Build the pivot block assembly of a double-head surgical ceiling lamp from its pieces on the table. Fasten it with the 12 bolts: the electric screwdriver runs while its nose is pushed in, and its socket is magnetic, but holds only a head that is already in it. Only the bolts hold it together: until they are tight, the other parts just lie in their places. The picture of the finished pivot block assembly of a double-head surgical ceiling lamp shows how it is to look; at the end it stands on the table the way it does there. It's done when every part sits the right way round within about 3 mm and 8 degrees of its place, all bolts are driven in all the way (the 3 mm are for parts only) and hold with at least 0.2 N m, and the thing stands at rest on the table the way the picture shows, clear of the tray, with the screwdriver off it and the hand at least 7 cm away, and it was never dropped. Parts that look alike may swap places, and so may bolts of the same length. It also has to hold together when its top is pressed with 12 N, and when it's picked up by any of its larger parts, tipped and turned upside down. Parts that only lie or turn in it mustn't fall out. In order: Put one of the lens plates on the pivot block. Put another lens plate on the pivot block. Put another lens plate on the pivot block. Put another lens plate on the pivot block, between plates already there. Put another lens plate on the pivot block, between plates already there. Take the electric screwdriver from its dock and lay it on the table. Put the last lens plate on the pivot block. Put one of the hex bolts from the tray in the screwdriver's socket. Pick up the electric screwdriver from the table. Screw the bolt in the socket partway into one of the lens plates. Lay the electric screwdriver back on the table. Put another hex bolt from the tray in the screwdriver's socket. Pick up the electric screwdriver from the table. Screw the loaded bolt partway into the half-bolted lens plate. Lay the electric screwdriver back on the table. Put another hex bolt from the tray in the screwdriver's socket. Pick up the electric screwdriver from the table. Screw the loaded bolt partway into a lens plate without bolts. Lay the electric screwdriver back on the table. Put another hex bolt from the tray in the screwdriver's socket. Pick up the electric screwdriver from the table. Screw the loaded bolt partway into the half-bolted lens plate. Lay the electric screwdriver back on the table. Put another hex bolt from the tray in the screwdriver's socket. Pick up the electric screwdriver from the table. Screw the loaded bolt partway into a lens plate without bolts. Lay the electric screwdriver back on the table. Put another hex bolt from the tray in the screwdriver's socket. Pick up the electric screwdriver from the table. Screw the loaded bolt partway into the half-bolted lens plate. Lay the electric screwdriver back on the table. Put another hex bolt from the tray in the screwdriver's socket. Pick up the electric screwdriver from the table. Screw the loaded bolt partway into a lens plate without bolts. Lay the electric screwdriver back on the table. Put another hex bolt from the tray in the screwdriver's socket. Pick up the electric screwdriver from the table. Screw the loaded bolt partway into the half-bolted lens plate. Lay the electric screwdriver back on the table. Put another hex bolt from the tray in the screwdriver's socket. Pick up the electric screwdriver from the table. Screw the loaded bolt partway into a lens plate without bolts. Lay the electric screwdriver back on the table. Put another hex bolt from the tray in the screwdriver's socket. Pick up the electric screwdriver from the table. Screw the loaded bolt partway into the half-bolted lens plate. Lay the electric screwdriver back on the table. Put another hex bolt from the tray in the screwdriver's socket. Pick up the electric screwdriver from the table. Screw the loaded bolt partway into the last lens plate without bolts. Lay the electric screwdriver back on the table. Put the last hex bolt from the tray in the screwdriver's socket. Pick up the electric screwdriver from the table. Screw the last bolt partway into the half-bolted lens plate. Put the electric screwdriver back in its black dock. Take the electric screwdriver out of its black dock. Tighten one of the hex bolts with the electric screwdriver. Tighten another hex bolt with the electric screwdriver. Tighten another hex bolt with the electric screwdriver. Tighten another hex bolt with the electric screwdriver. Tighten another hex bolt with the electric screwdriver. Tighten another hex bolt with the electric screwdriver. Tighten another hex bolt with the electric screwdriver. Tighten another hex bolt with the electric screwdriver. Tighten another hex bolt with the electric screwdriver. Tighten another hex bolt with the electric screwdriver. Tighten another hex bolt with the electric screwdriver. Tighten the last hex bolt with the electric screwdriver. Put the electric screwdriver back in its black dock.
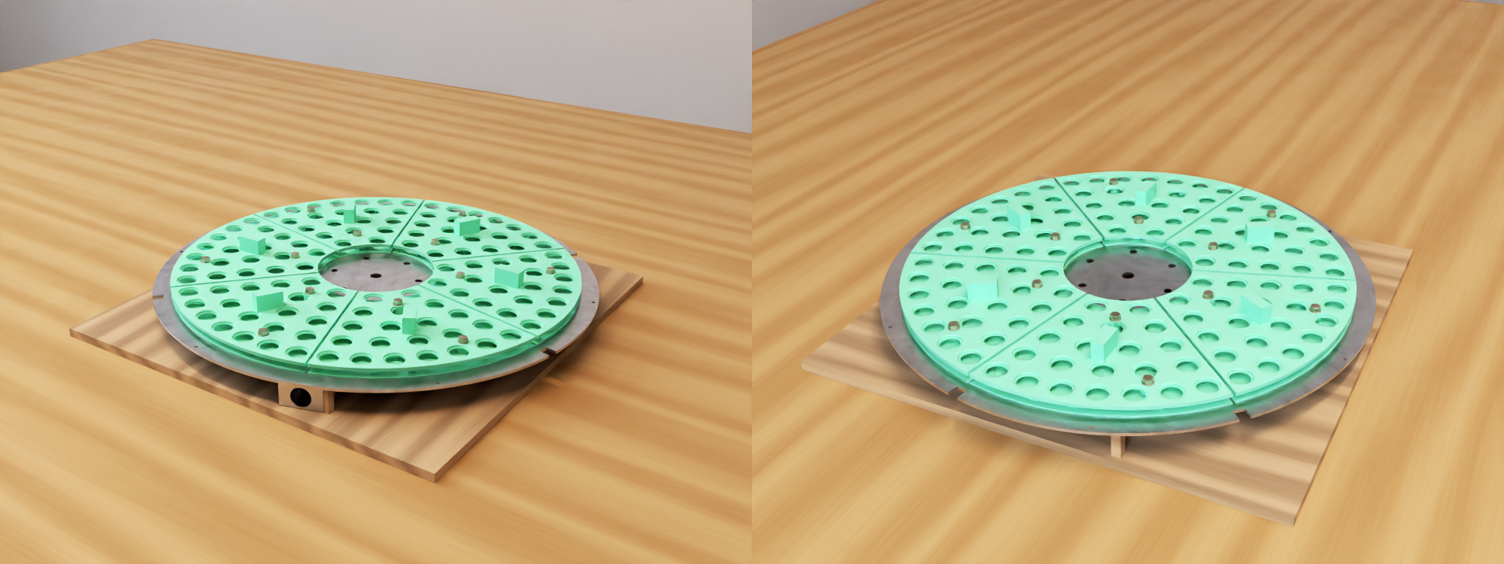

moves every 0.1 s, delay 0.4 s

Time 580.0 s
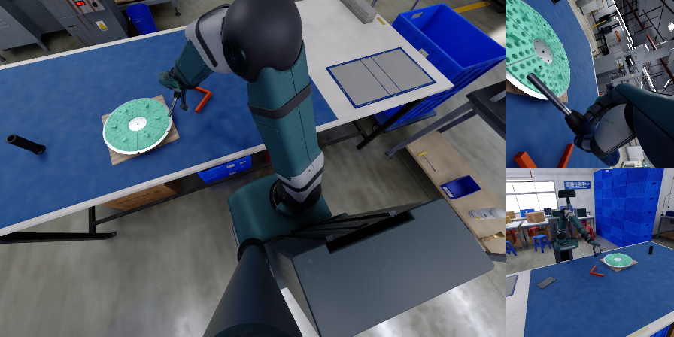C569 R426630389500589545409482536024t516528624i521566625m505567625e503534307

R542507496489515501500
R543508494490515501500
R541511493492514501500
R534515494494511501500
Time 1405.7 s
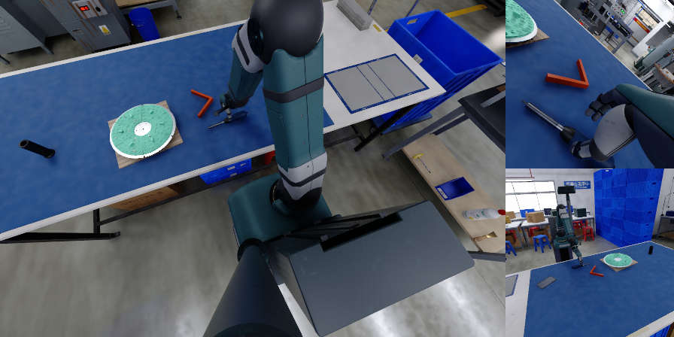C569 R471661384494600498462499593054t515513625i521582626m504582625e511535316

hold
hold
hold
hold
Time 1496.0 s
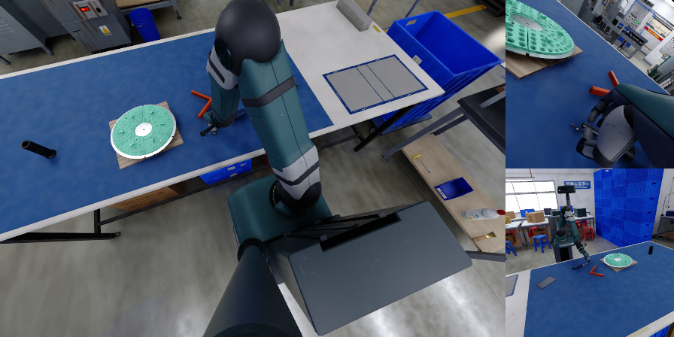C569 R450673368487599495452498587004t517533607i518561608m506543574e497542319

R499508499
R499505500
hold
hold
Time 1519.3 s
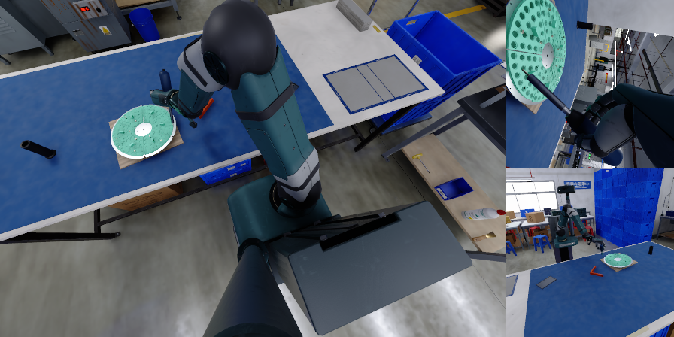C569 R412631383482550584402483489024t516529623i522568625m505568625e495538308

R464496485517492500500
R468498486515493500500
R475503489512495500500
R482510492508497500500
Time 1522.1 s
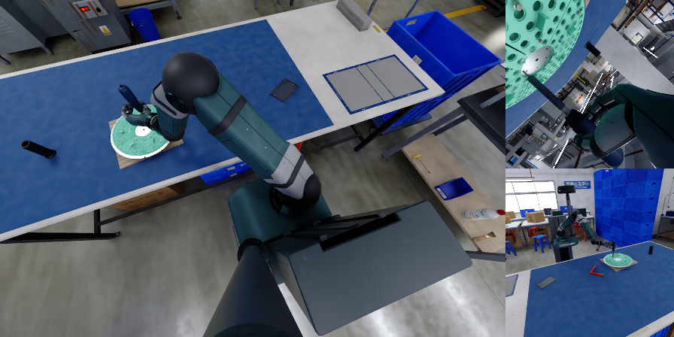C569 R382634373461506592408500461024t517529623i522568625m504568624e474555311

hold
hold
hold
hold
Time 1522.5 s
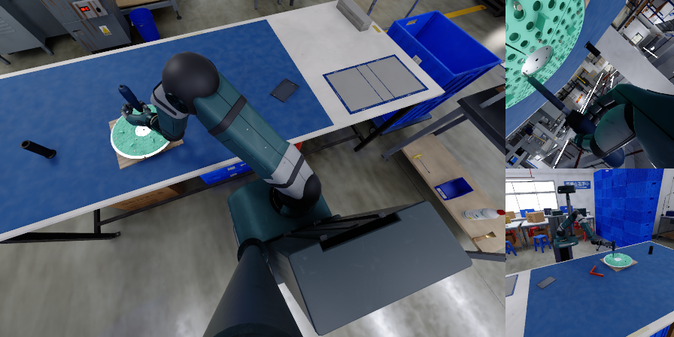C569 R382634373461506592408500461024t516529623i521568625m504568624e474555311

hold
hold
hold
hold
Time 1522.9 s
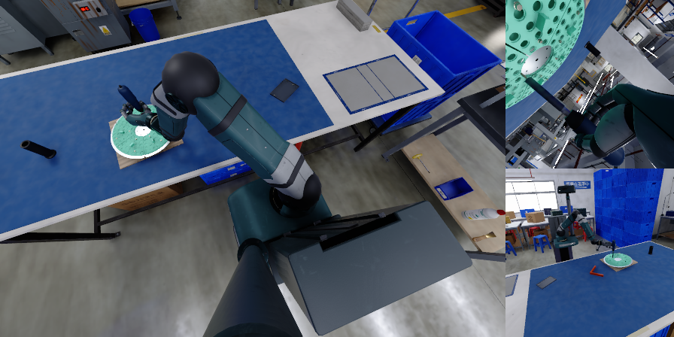C569 R382634373461506592408500461024t516529623i522567625m504568624e474555311

hold
hold
hold
hold
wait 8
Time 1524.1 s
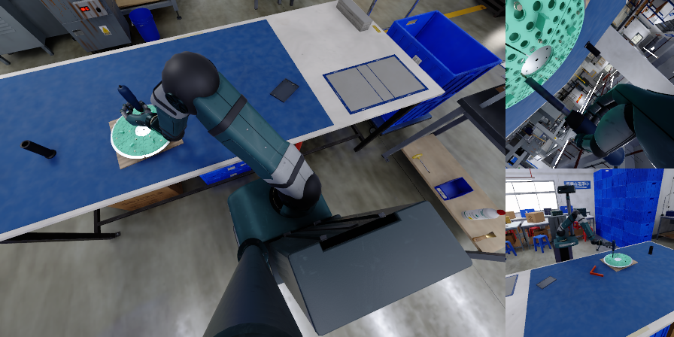C569 R382634373461506592408500461024t516529623i522567625m504568624e474555311

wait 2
R500500500
R500501500
R501502500501500501500
R501503500502500501500
R501503500502500501500
R501503500502500502500
R501503500
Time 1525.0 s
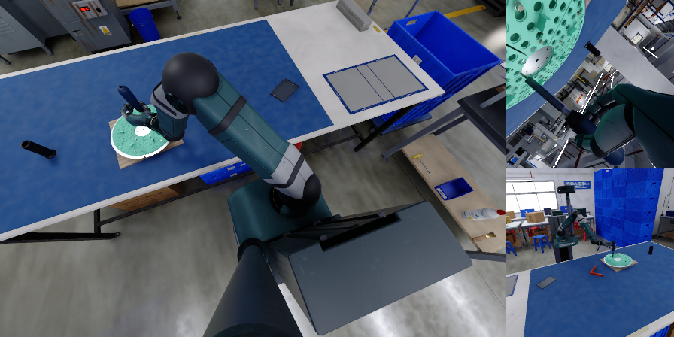C569 R382635373461506592408500461024t516529623i522567625m504568624e473555311

R500504500501500501500
R500503500501500500500
hold
hold
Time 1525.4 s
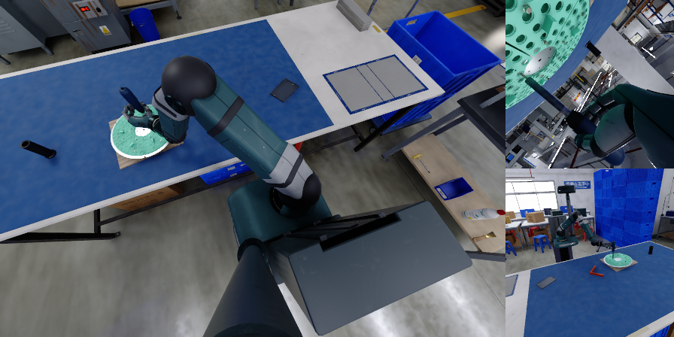C569 R383636373461502592408499461024t516529623i522567625m504568624e472557312

hold
hold
hold
hold
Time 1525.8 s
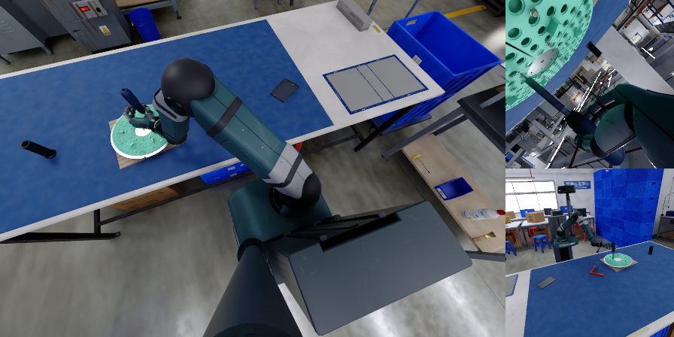C569 R382638373461502592408500461024t516529623i522567625m504568624e471558312

hold
hold
hold
hold
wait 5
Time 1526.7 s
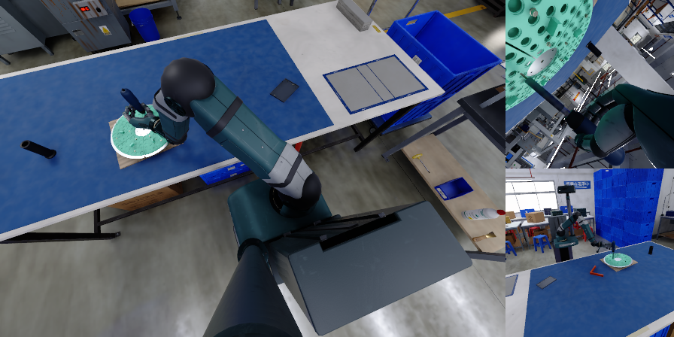C569 R382638373461502592408500461024t516529623i522567625m504568624e471558312

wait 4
R501500500
hold
R501500499
hold
hold
hold
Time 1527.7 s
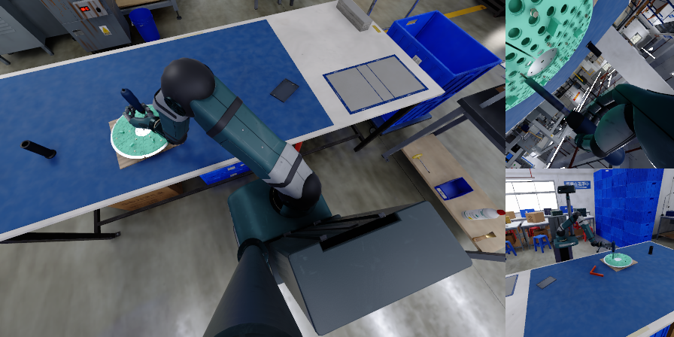C569 R383638373461502592408500461024t516529623i522567625m504568624e471558312

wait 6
R501500500
R501501500
R500503500
hold
hold
hold
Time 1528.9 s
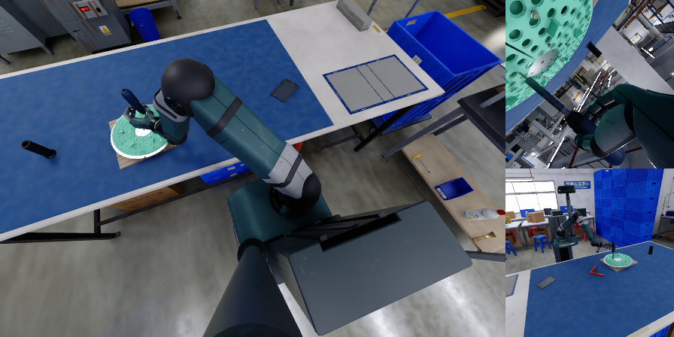C569 R383638373461502592408500461024t516529623i522567625m504568624e471558312

hold
Rt502525491
hold
hold
hold
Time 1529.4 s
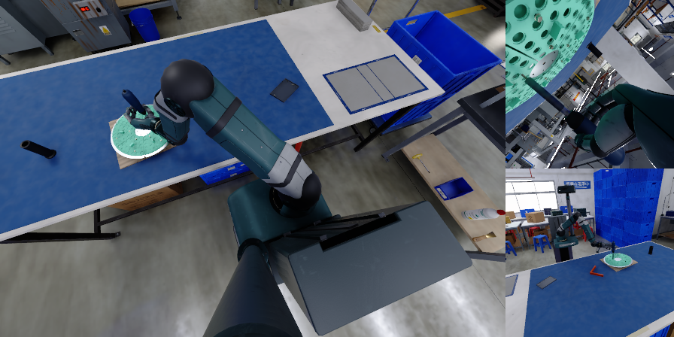C569 R383639373461502592408500461024t516529623i522567625m504568624e471559313

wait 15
R501500500
R501502500
R500504500m500492497e502506499
R500504500
R500501500
hold
hold
hold
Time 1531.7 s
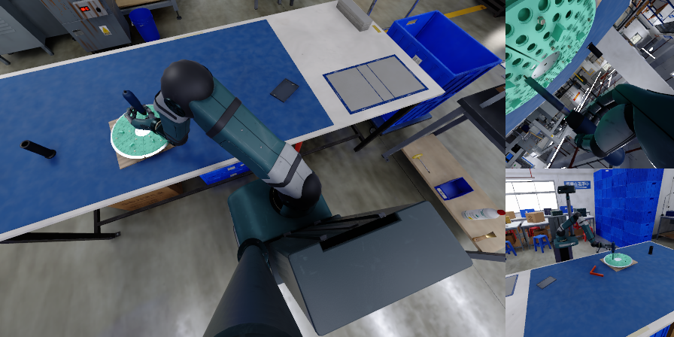C569 R383639373461502592408500461024t516529623i522567625m504568624e471559313

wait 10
R501501500
R501504500
R500507500e501507500
R500507500
hold
Rm501491497
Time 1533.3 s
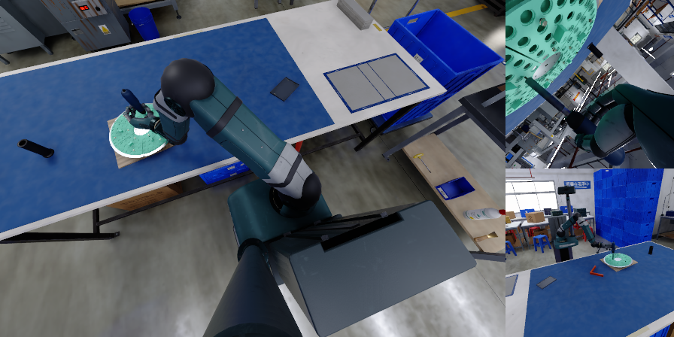C569 R383638373461501592408499461024t516529623i522567625m504568624e471559312

hold
hold
hold
Rt504525491
